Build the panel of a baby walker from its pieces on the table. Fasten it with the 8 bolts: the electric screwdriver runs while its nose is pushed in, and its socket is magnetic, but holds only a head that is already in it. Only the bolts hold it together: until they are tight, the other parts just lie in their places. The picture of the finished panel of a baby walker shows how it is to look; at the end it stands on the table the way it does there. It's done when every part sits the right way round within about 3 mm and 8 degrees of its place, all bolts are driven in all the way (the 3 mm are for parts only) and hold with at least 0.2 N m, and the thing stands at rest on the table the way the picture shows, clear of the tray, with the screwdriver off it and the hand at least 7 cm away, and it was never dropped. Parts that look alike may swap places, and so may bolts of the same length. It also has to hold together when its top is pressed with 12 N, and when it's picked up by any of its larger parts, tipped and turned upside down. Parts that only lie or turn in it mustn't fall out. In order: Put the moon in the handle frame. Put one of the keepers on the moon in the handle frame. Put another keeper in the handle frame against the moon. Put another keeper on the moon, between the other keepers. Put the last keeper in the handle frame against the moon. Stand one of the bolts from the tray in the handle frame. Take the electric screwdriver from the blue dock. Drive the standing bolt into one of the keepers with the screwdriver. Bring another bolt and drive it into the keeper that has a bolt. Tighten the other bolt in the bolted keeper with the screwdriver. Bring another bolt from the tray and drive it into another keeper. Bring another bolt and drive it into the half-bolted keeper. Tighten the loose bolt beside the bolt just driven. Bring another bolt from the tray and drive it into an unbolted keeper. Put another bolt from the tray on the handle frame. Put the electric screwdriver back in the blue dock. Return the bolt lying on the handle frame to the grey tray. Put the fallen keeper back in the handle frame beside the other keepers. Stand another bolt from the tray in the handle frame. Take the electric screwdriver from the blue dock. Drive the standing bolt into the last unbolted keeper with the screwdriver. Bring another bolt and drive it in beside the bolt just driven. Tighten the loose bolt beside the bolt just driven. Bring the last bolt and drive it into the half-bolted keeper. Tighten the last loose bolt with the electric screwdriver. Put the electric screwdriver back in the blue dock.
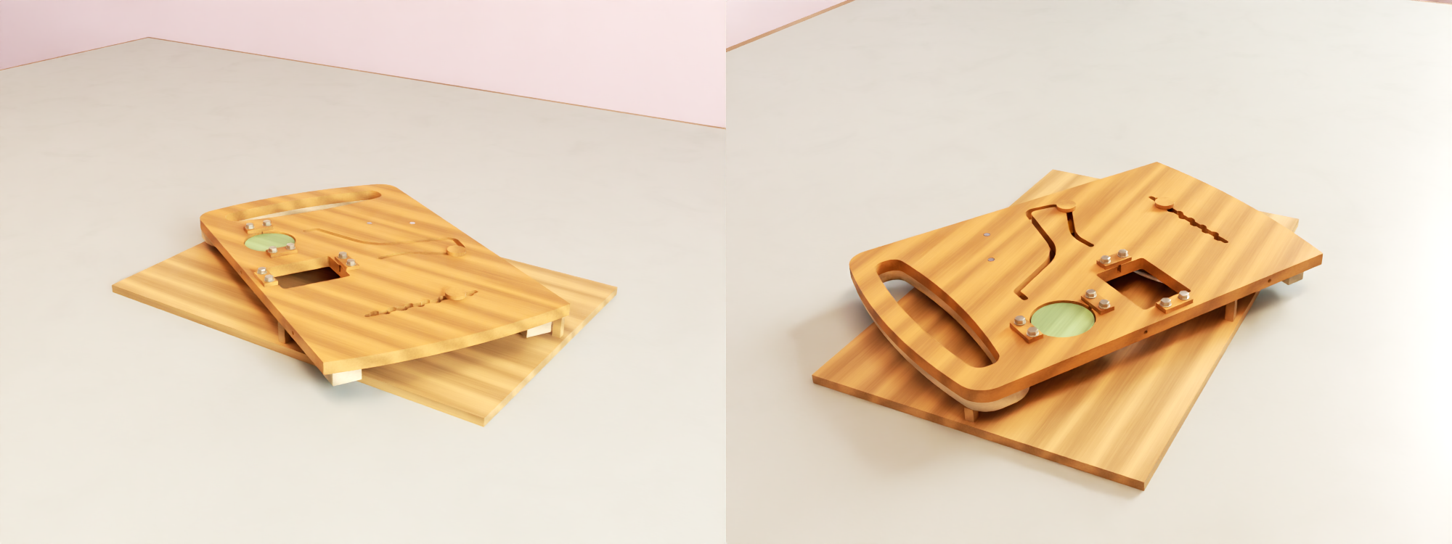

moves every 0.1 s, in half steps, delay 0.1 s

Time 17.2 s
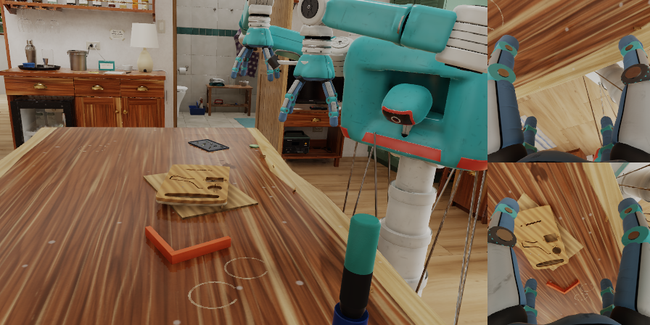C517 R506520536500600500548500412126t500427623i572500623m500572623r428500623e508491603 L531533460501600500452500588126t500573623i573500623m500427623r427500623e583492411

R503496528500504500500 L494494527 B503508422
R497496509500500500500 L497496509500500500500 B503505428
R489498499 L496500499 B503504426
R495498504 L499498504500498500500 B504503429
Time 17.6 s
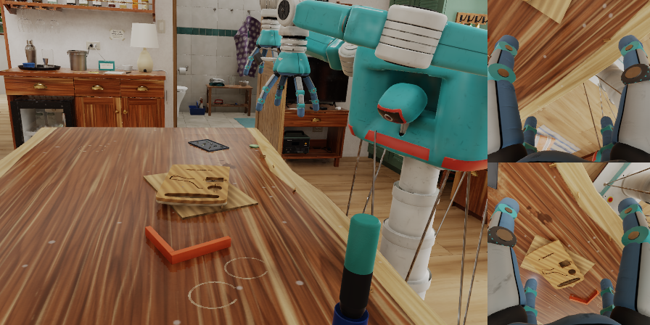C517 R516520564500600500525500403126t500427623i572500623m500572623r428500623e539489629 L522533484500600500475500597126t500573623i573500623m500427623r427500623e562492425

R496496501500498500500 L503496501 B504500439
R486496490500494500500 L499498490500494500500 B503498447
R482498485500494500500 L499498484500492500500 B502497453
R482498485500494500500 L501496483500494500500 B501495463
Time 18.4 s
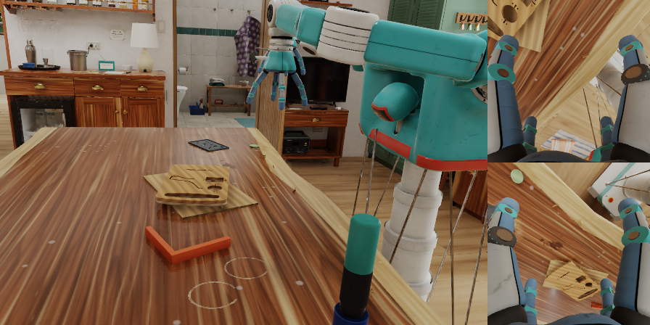C517 R528520584501600501507500400126t500427623i572500623m500572623r428500623e564494640 L518534504500600500494500600126t500573623i573500623m500427623r427500623e541492437

R489496485501494502500 L504494482500494500500
R493498492 L503498491500496500500
R496498495 L501498496
hold
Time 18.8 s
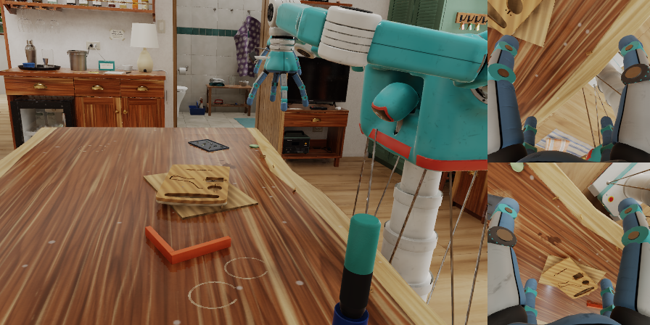C517 R524520580500600500511500401126t500427623i572500623m500572623r428500623e558496636 L519534500501600500489500599126t500573623i573500623m500427623r427500623e541492432

R502496499
L502496499
hold
R502496499
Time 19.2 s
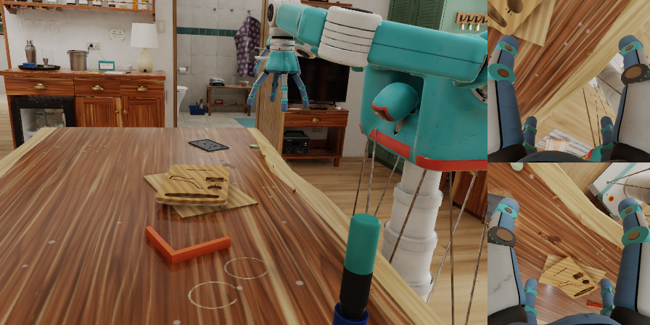C517 R524520580500600500511500401126t500427623i572500623m500572623r428500623e558496636 L519533500500600500489500599126t500573623i573500623m500427623r427500623e541492432

B500500500
R503498501
B505500500
B517500500
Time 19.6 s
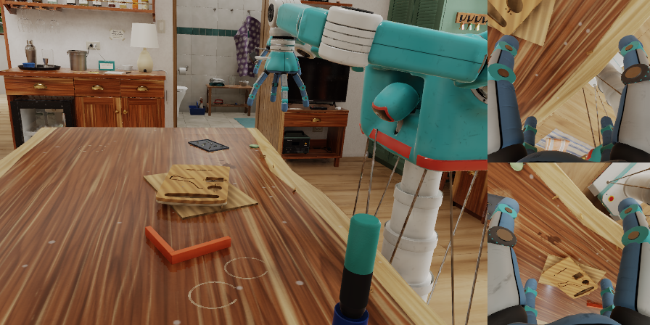C517 R524520580500600500511500401126t500427623i572500623m500572623r428500623e558496636 L519533500500600500489500599126t500573623i573500623m500427623r427500623e542492432

B529500501
R491500497 L495500497 B533500506
R491498490500498500500 L497500492500498500500 B527501507
R502494493 L506494492 B514501507
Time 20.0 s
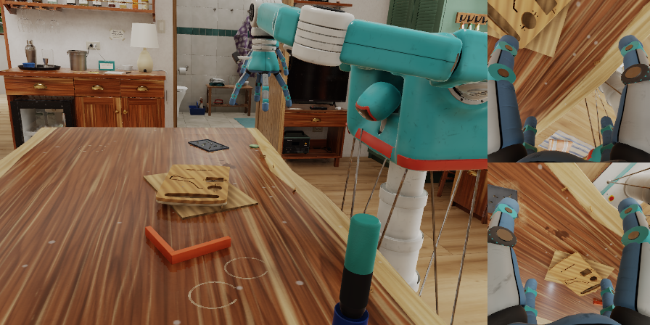C517 R510521578500600500511500401126t500427623i572500623m500572623r428500623e545496635 L505534498501600500489500599126t500573623i573500623m500427623r427500623e528492431

hold
R511494503 L509494503
R506498504500502500500 L501498508500502500500
R501500504
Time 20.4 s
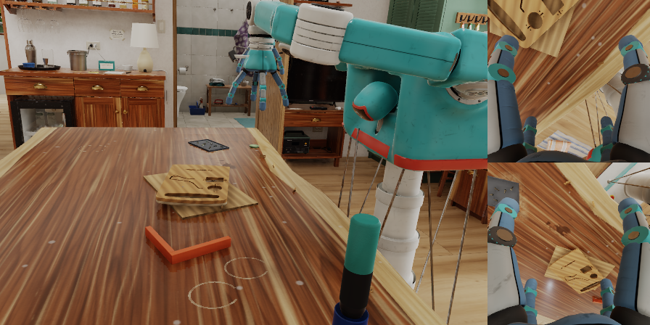C517 R510520578500600500512500401126t500427623i572500623m500572623r428500623e543496634 L505533497500600500488500599126t500573623i573500623m500427623r427500623e528492430

hold
R507494502
L503498501
hold
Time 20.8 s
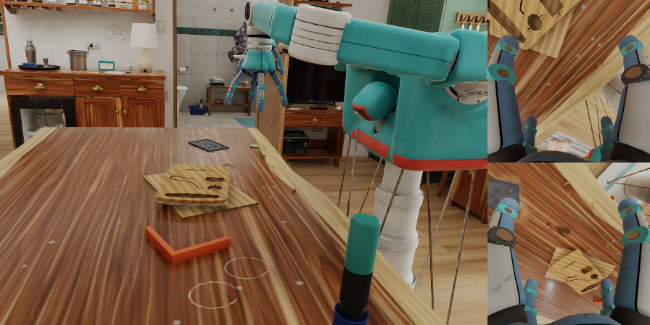C517 R510520578500600500511500401126t500427623i572500623m500572623r428500623e544496635 L505533498500600500489500599126t500573623i573500623m500427623r427500623e528492430

hold
B500500500
hold
hold
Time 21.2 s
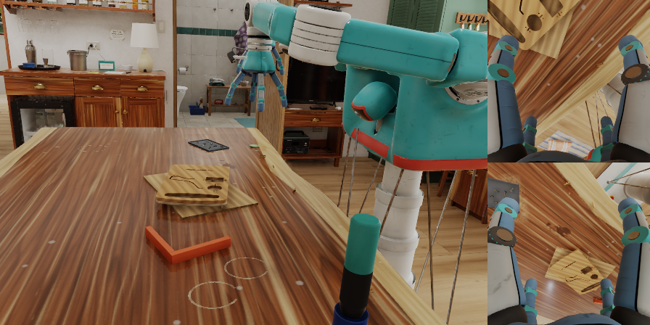C517 R510520578500600500511500401126t500427623i572500623m500572623r428500623e544496635 L505534498500600500489500599126t500573623i573500623m500427623r427500623e528492430

hold
hold
hold
hold
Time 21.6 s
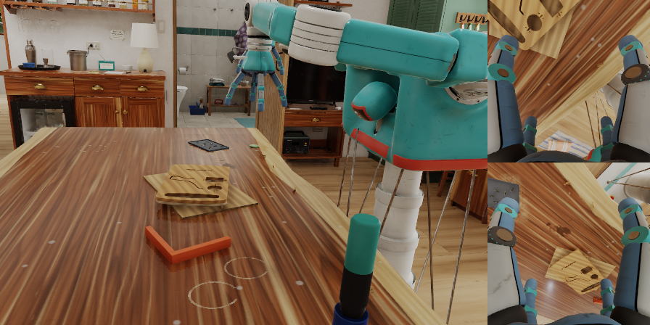C517 R510520578500600500511500401126t500427623i572500623m500572623r428500623e544496635 L505534498500600500489500599126t500573623i573500623m500427623r427500623e528492430

hold
hold
hold
hold
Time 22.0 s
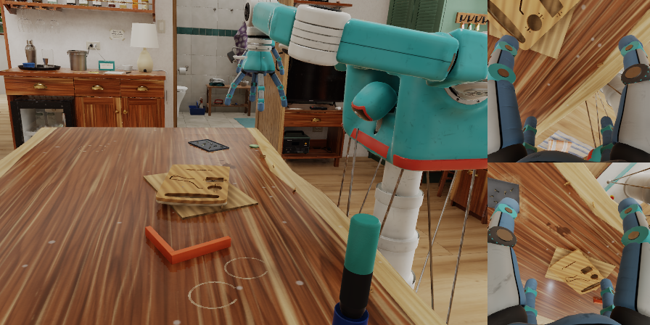C517 R510520578500600500511500401126t500427623i572500623m500572623r428500623e544496635 L505534498500600500489500599126t500573623i573500623m500427623r427500623e528492430

hold
hold
hold
hold
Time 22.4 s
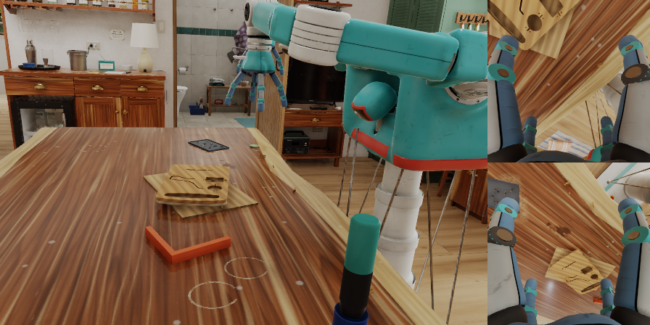C517 R510520578500600500511500401126t500427623i572500623m500572623r428500623e544496635 L505534498500600500489500599126t500573623i573500623m500427623r427500623e528492430

hold
hold
hold
hold
